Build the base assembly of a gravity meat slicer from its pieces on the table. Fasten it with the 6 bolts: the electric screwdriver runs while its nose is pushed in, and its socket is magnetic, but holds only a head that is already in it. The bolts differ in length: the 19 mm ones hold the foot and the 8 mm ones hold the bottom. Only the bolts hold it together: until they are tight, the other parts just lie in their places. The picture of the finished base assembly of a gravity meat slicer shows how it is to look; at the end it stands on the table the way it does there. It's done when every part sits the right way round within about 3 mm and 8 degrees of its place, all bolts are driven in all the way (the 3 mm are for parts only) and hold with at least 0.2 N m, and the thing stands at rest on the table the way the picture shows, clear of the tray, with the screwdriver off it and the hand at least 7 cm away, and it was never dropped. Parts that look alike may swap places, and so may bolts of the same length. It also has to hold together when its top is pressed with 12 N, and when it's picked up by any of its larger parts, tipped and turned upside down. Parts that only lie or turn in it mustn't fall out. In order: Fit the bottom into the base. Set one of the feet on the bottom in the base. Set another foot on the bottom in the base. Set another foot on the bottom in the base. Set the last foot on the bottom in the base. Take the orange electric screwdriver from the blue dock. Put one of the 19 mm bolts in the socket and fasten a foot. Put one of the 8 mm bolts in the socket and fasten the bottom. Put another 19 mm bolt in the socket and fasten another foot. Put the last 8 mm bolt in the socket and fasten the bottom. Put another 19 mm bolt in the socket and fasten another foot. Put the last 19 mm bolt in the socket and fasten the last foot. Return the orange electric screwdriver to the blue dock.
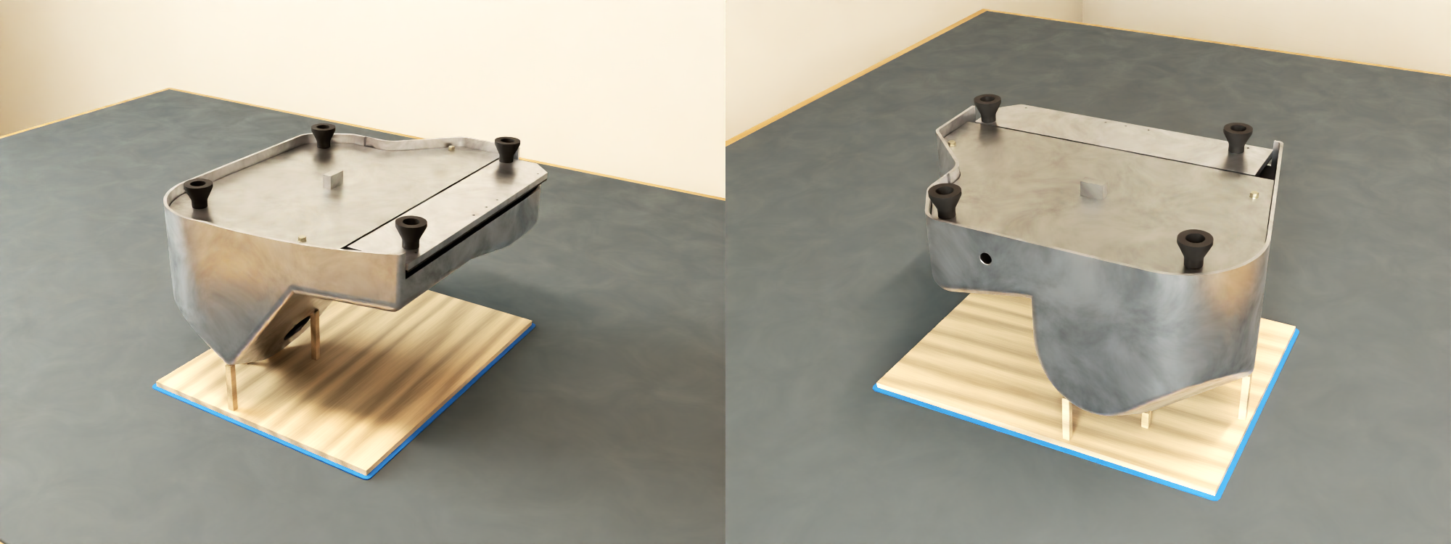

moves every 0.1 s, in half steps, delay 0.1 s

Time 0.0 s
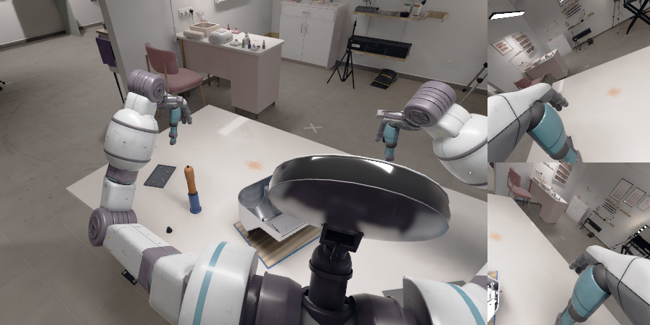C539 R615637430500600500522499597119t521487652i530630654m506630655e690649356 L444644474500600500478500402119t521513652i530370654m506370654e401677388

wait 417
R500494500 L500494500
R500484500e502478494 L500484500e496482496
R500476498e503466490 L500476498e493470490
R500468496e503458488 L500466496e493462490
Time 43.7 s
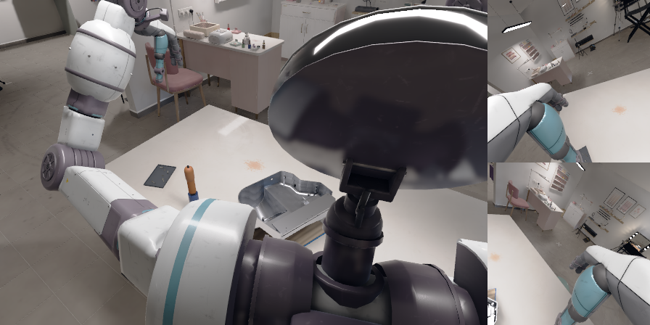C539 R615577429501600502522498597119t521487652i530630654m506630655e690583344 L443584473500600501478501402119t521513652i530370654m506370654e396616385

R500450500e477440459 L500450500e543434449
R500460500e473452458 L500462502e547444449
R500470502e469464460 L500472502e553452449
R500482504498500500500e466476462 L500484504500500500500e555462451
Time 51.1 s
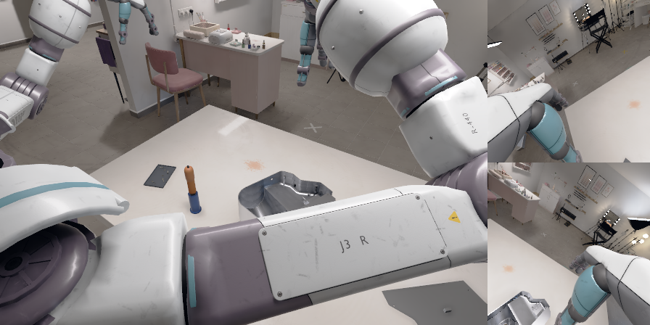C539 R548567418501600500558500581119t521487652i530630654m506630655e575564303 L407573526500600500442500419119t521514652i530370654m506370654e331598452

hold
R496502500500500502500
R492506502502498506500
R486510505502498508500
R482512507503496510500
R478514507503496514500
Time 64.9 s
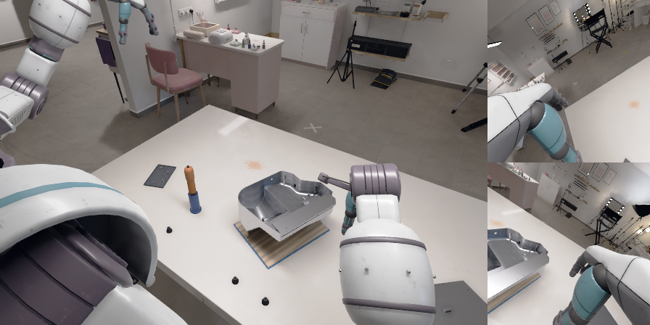C539 R580655377498600502561500579057t522502653i522606654m508554593e548642250 L407573526500600500442500419119t521514652i530370654m506370654e331598452

R553538479504550506500t500509498i502490484
R555540477502552506500t500510491i502491486
R555540477502552506500t501511485i502491492
R555540475502552504500t502510482i502491497
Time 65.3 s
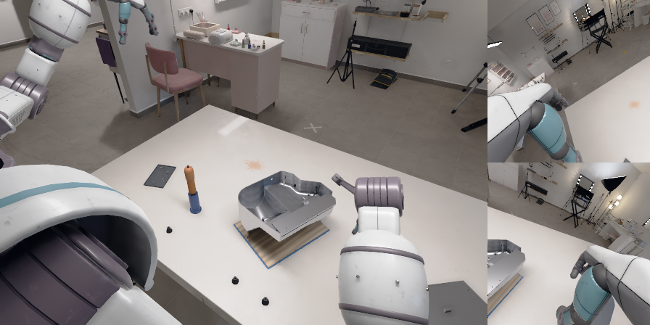C539 R591663372494600507586502551036t522516648i524591636m508554593e543648250 L407573526500600500442500419119t521514652i530370654m506370654e331598452

R553542475502554504500t501508488i501490500
R553540477502554502500t501508494i501495500
R553540477500554502500t500509498i500495500
R553540477498554502500t500508500e490518535
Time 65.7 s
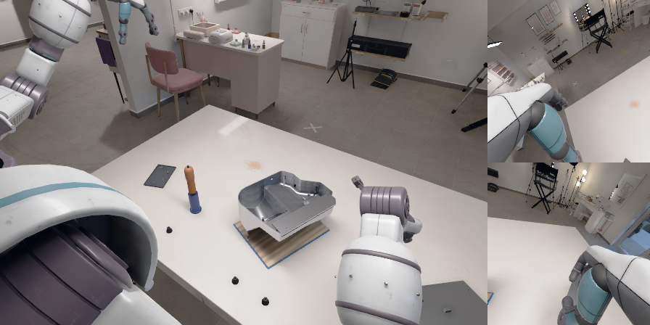C539 R603671367494599512599504515020t524527633i526582635m508554593e539655255 L407573526500600500442500419119t521514652i530370654m506370654e331598452

R551538477498552500500t500507500
R551538477496552498500t500502500i500499500
R549540477496554500500t500502500
R549538479496554500500t500502500
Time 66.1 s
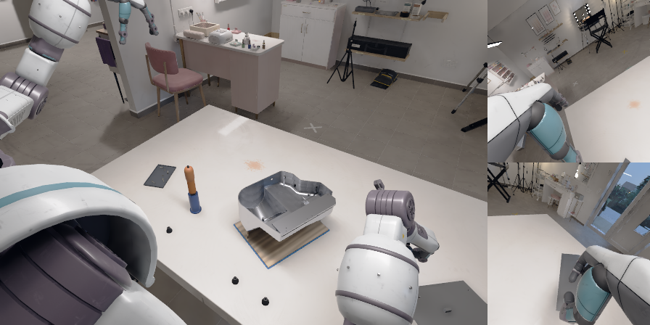C539 R614680362497599514597506476012t524535633i526579635m508554593e536659263 L407573526500600500442500419119t521514652i530370654m506370654e331598452

R549538477496554498500t500500499i500498500
R551538477494554496500t501502499i501496499m500500498
R549540475496554496500t501505498i501494498m500499496e505500554
R547540475496552496500
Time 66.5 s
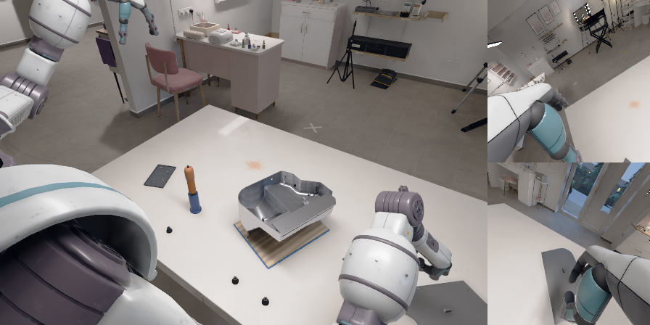C539 R625688357502599512579505439009t524536633i527577635m508554592e535661275 L407573526500600500442500419119t521514652i530370654m506370654e331598452

R546540473496552494500t500500501i500503501m500500502
R546538473496554492500i499505502m500500503
R546538473496554492500
R549538475498552492500m500501501
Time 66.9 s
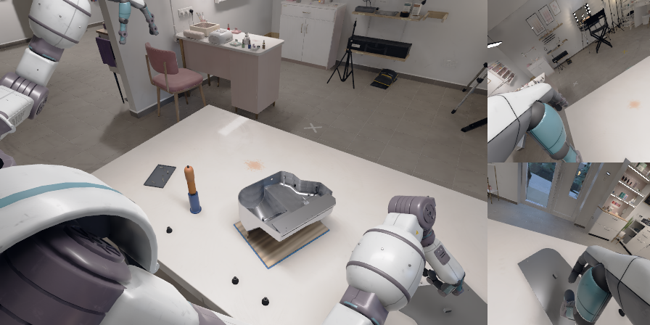C539 R635696351510599508550502413007t525538633i526578635m508554592e536660287 L407573526500600500442500419119t521514652i530370654m506370654e331598452

R549538475498550492500
R541540477496546492500
R537542480496540492500
R531542486498532494500
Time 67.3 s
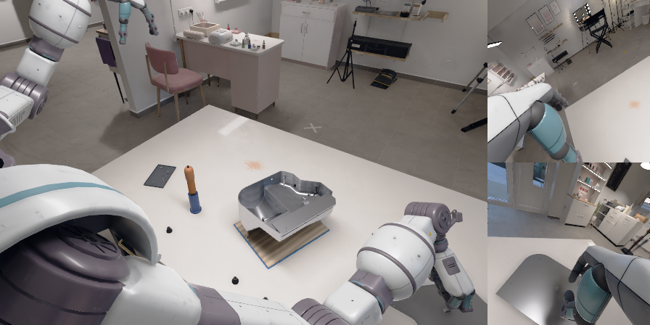C539 R645705345516599502517499401009t524537633i526579636m508555593e539655301 L407573526500600500442500419119t521514652i530370654m506370654e331598452

R525538490498526496500
R520532493498518496500
R514526495
R508522498500504498500
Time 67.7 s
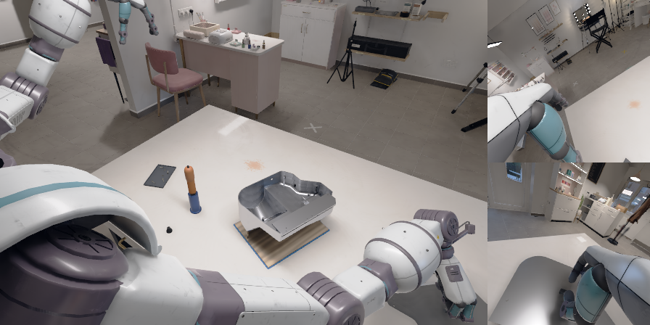C539 R651713343519598498500498400009t524537633i526579636m508555593e543648311 L407573526500600500442500419119t521514652i530370654m506370654e331598452

R504514500
hold
hold
R500500500
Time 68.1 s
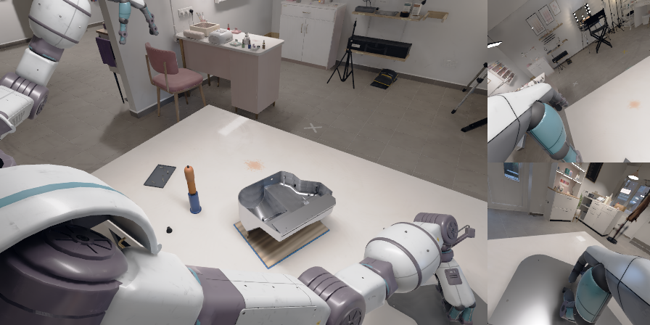C539 R651716343519598498499498400009t524537633i526579636m508555593e544646313 L407573526500600500442500419119t521514652i530370654m506370654e331598452

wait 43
Rt500501500i500499500
R500502498
R500506496
R498514496500500502500
R498520496
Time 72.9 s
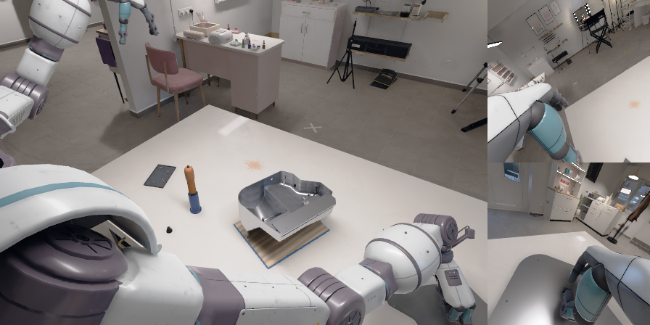C539 R651717342519598498499498400008t525538633i526578636m508555593e544647313 L407573526500600500442500419119t521514652i530370654m506370654e331598452

R502520496
R502520496
R502516498
R502516500
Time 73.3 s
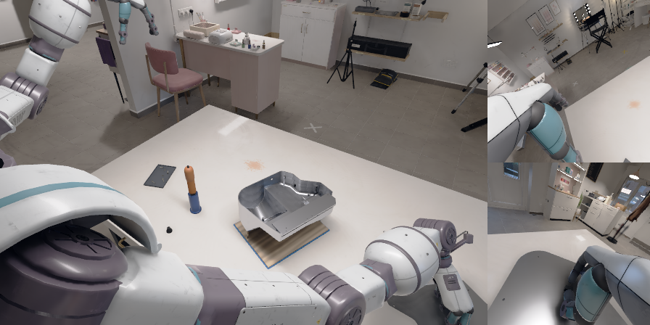C539 R651721341518598498499498400008t525538633i526578636m508555593e544646314 L407573526500600500442500419119t521514652i530370654m506370654e331598452

R502510502
R500510500
hold
hold
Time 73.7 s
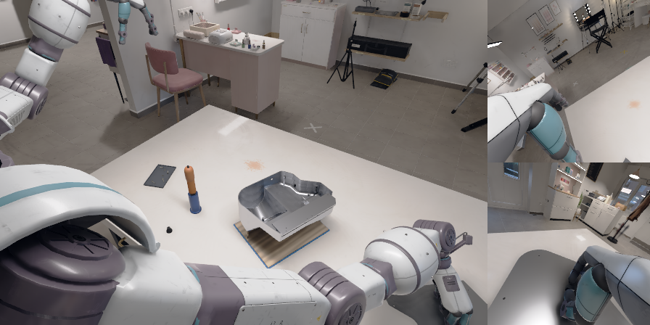C539 R652722341519598498499498400007t524539633i526578635m508555593e545645315 L407573526500600500442500419119t521514652i530370654m506370654e331598452

hold
hold
hold
Rt499500501
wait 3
R500508500t500499502
hold
R500506500
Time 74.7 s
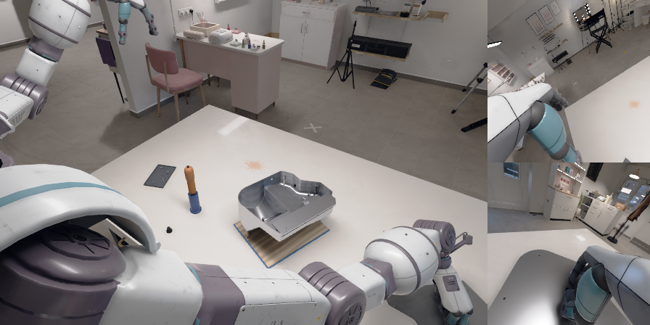C539 R652722341519598498498498400006t524539633i526578635m508555593e545645315 L407573526500600500442500419119t521514652i530370654m506370654e331598452

hold
hold
hold
R500508498t500498501
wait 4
Ri500501500
hold
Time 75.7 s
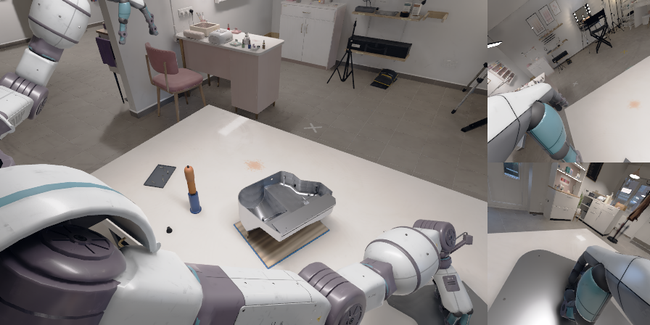C539 R652722341519598498499498400007t524539633i526577635m508555593e545645315 L407573526500600500442500419119t521514652i530370654m506370654e331598452

Rt500502500i500497500
Rt500504500i500496500
hold
Rt500503500i501496500
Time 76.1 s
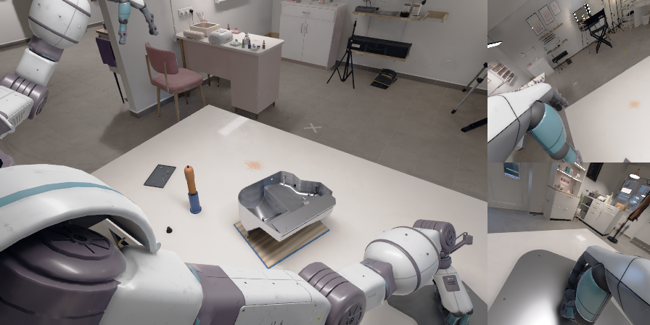C539 R652722341519598498499498400004t524540633i527575635m508555593e545645315 L407573526500600500442500419119t521514652i530370654m506370654e331598452

Rt500497501i500496501
Ri500496501
Rt500497501i500496501
Ri501495500
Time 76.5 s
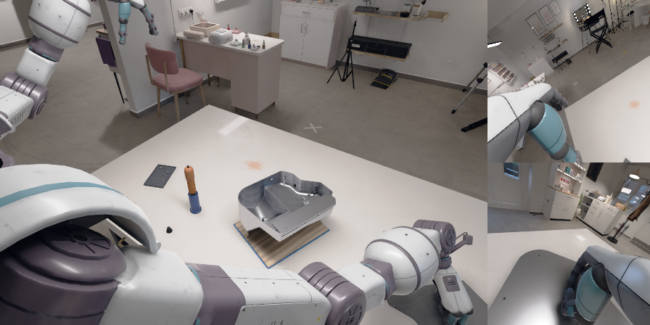C539 R652722341519598498498498400001t524541633i527570635m508555593e545645315 L407573526500600500442500419119t521514652i530370654m506370654e331598452

Rt500501500i500499499
Rt501507498i501495497m500500498
Rt502512495i502491494m500499496
Rt502514494i503488493
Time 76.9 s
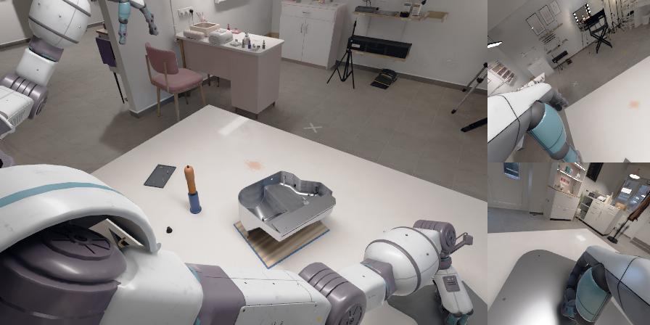C539 R652722341519598498499498400000t524542632i528567634m509555592e545645315 L407573526500600500442500419119t521514652i530370654m506370654e331598452

Rt501512495m500500496
R500504500t501513495i500488493m500500496
Ri494489494m500500496
Ri496488493m500500496
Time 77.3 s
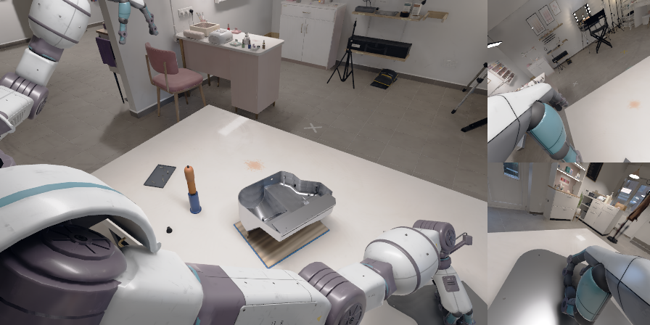C539 R652722341519598498498498400000t525544631i536565634m509554588e545645315 L407573526500600500442500419119t521514652i530370654m506370654e331598452

Rm500500496
Rt503513494m500500496
Rm500500496
Rm500501497
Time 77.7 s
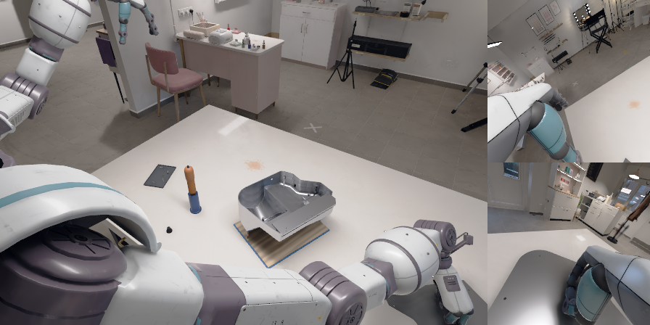C539 R652722341519598498498498400000t523544632i528567635m509554582e545645315 L407573526500600500442500419119t521514652i530370654m506370654e331598452

R496504500
R496500500m500501499
R496498500
R496492500
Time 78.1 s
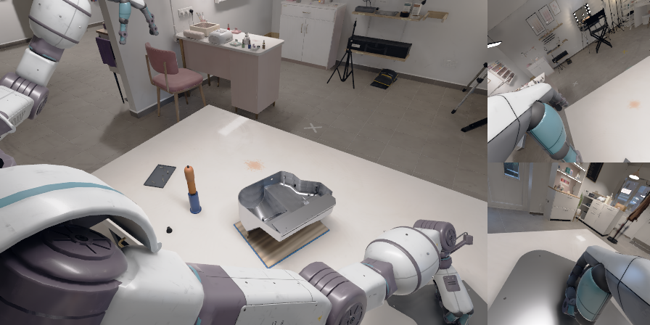C539 R652722341519598498499498400000t523544632i528567635m509555579e545645315 L407573526500600500442500419119t521514652i530370654m506370654e331598452

R498486500
R500480500t504513494
R500476500
R498472498
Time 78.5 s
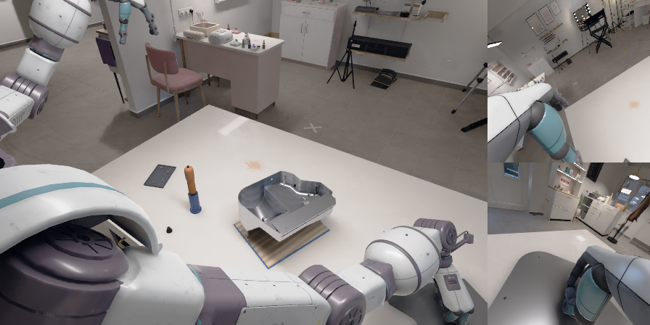C539 R652720341519598498499498400000t523544632i527567636m509555579e544646314 L407573526500600500442500419119t521514652i530370654m506370654e331598452

R498472498
R500476500
R500486500
R500492498
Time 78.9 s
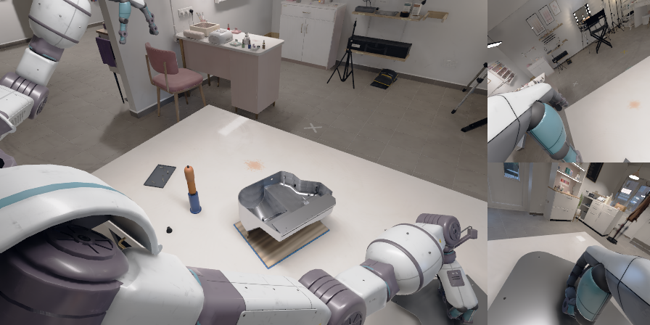C539 R652715341519598498499498400000t523544632i528567636m509555579e544647312 L407573526500600500442500419119t521514652i530370654m506370654e331598452

hold
hold
R498496500
hold
hold
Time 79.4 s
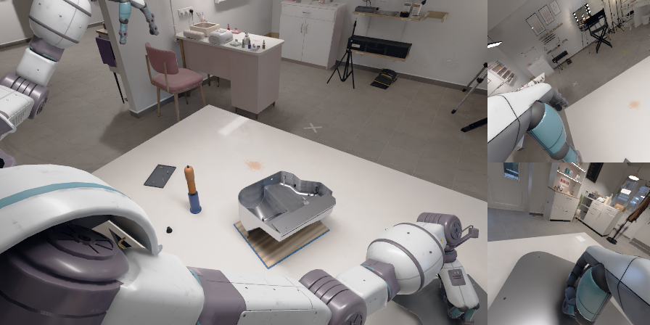C539 R652714341519598498499498400000t523544632i528567636m509555579e544647312 L407573526500600500442500419119t521514652i530370654m506370654e331598452

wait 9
Ri503486491
hold
hold
hold
hold
hold
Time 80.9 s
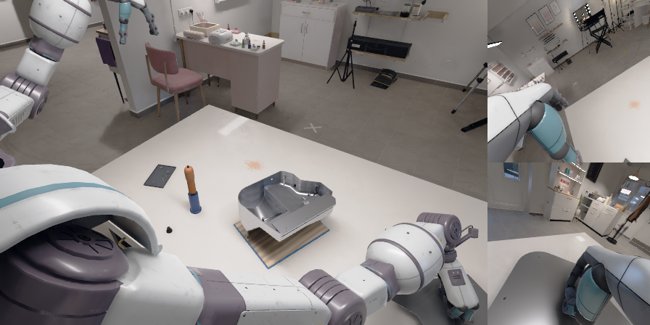C539 R652714341519598498499498400000t523544632i527567636m509555579e544647312 L407573526500600500442500419119t521514652i530370654m506370654e331598452

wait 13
Rt505513494
hold
hold
hold
hold
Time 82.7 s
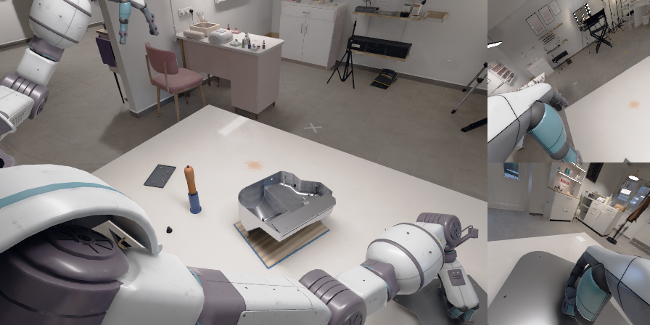C539 R652714341519598498499498400000t524544633i527567636m509555579e544647312 L407573526500600500442500419119t521514652i530370654m506370654e331598452

hold
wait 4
Ri503487490
hold
hold
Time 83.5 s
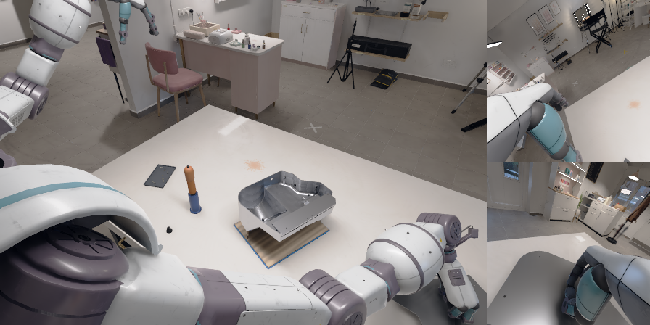C539 R652714341519598498499498400000t524544633i528567636m509555579e544647312 L407573526500600500442500419119t521514652i530370654m506370654e331598452

hold
hold
hold
hold
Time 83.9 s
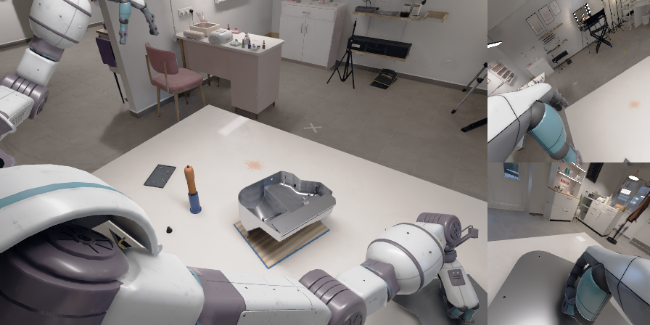C539 R652714341519598498499498400000t524544633i528567636m509555579e544647312 L407573526500600500442500419119t521514652i530370654m506370654e331598452

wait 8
R498494502500498500500
R496492502500496500500
R494492504500494500500
R492490504500492500500
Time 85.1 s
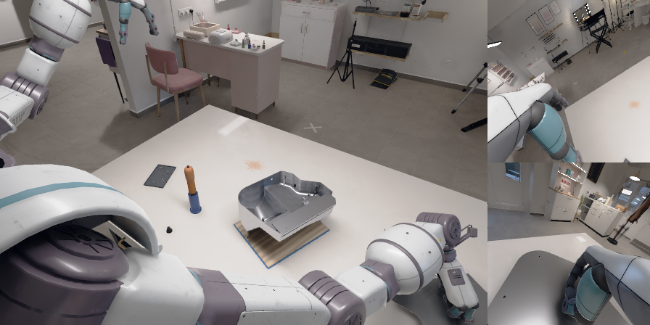C539 R651714341519598498500498400000t524544633i528567636m509555579e544648311 L407573526500600500442500419119t521514652i530370654m506370654e331598452

R490488507500490500500
R488486507500490500500
R487486509500486500500
R485484513500484498500
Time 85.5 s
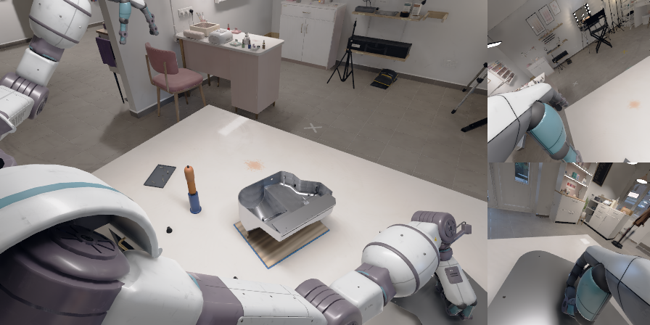C539 R649712343519598499507498400000t524544633i528567636m509555579e542651308 L407573526500600500442500419119t521514652i530370654m506370654e331598452

R483484513500482498500
R483480515502480500500
R483480515502478500500
R481480515500478500500
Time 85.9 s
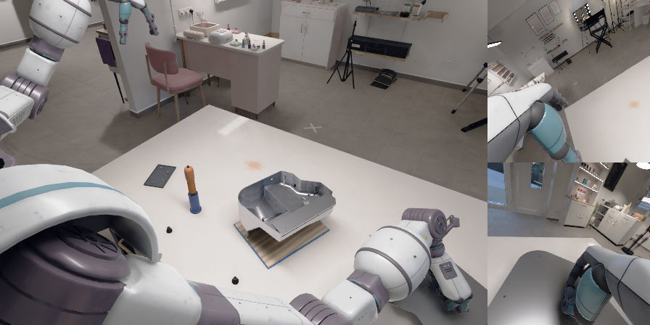C539 R646709346519598502520498402000t524544633i528567636m509555579e538656303 L407573526500600500442500419119t521514652i530370654m506370654e331598452

R481480513500478500500
R481478513500478498500
R481480515500478498500
R479482517502478500500
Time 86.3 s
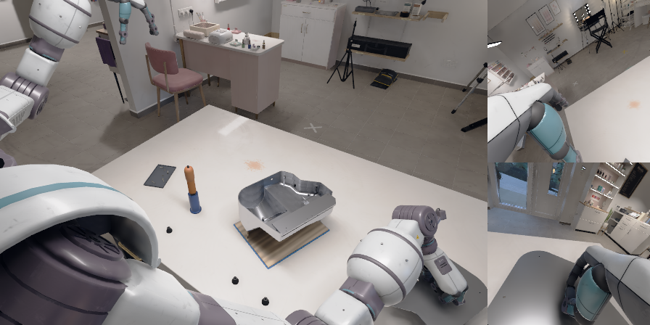C539 R642706349519598505536498407000t524544633i528567636m509555579e535660296 L407573526500600500442500419119t521514652i530370654m506370654e331598452

R479482515502478500500
R481480515500478500500
R481480515500478500500
R481478515502478500500t504513494
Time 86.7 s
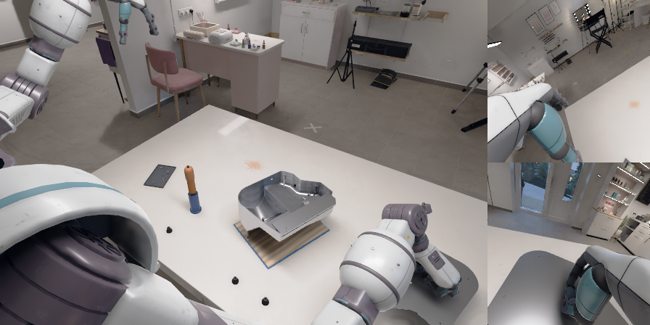C539 R638702353518598508551498414000t524544633i528567635m509555579e533663291 L407573526500600500442500419119t521514652i530370654m506370654e331598452

R481480513500478500500
R481480515500478498500
R481480515502478498500
R481482515502478500500e500500470
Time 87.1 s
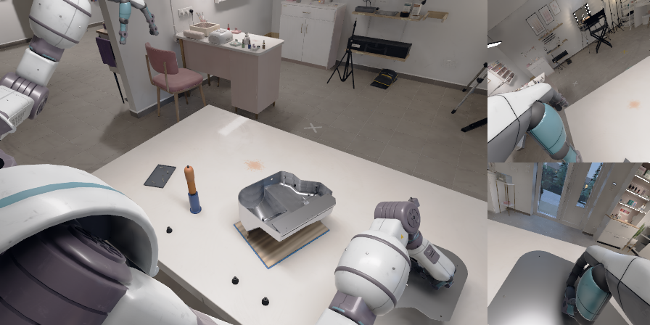C539 R634699357517598511565497424000t524544633i528567635m509555579e532664285 L407573526500600500442500419119t521514652i530370654m506370654e331598452

R483478515500478500500
R483478515500478500500
R479482515502478500500
R481480515502478500500
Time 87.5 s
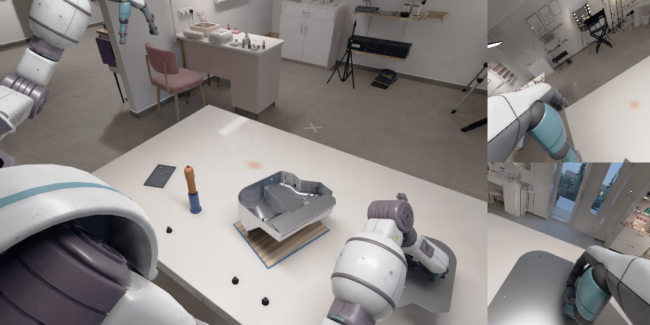C539 R630695360515598514577497436000t525544633i528567635m509555579e532664279 L407573526500600500442500419119t521514652i530370654m506370654e331598452

R481478515502478500500
R483478513500478498500
R481480515500478498500
R481480515502478500500
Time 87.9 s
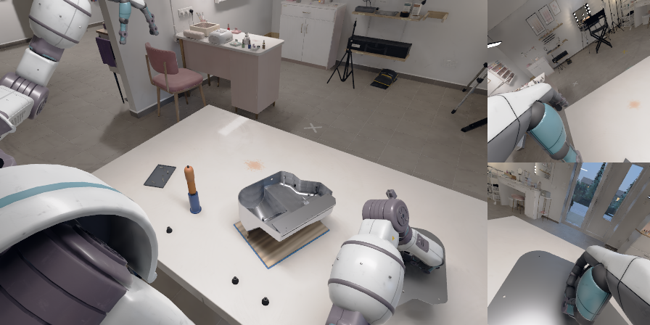C539 R626692364514598517586496449000t525544633i528567635m509555579e531664274 L407573526500600500442500419119t521514652i530370654m506370654e331598452

R481480515502478500500
R483480513500478500500e508492475
R481480515500478500500
R483480515502478500500
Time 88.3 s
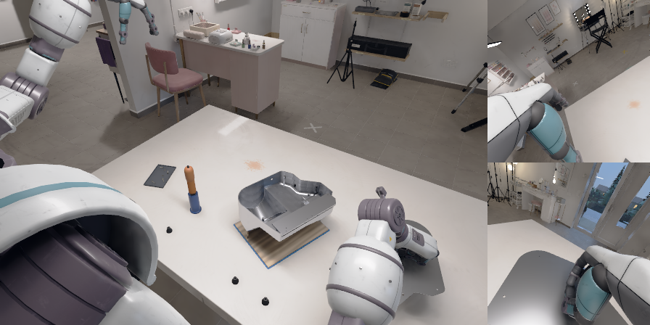C539 R622689367512598518593496462000t525544633i528567635m509555579e532663270 L407573526500600500442500419119t521514652i530370654m506370654e331598452

R481478513502478500500
R481478513502478500500
R481478515502478500500
R483478515500478500500
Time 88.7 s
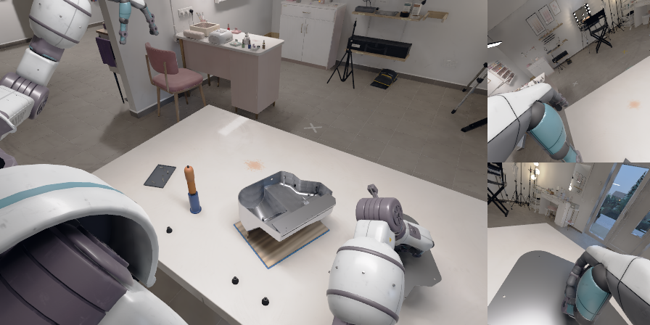C539 R617685370508598520598496480000t525544633i528567635m509555579e533662266 L407573526500600500442500419119t521514652i530370654m506370654e331598452

R483480515500478498500e511486481
R481480515502478498500
R479482515502478500500
R479482515502478500500
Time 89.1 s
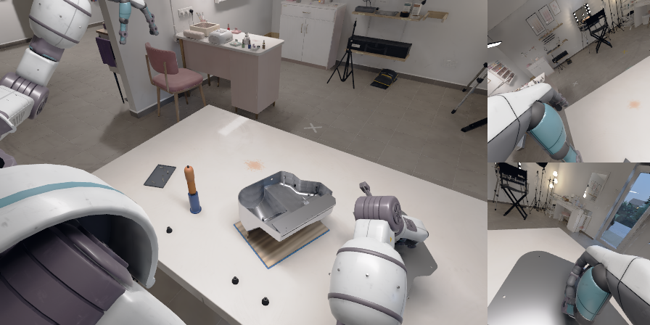C539 R614681374506598521600495495000t525544633i528567635m509555579e535660262 L407573526500600500442500419119t521514652i530370654m506370654e331598452

R481482517500478500500
R479482517500478500500
R477482517502478500500
R477484515502478500500
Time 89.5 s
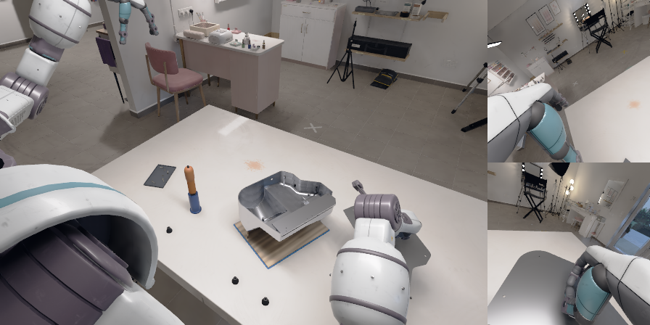C539 R609678378503598522599494513000t525544633i528567635m509555579e537658260 L407573526500600500442500419119t521514652i530370654m506370654e331598452

R479484515502478498500
R481488513502480498500
R486492507
R496494502
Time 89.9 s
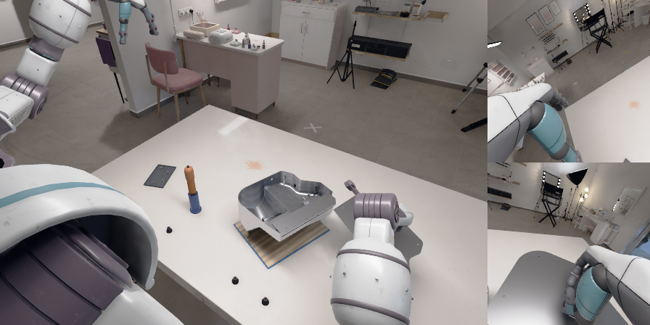C539 R604676381500597523596493529000t525544633i528567635m509555579e538656257 L407573526500600500442500419119t521514652i530370654m506370654e331598452

hold
hold
hold
hold
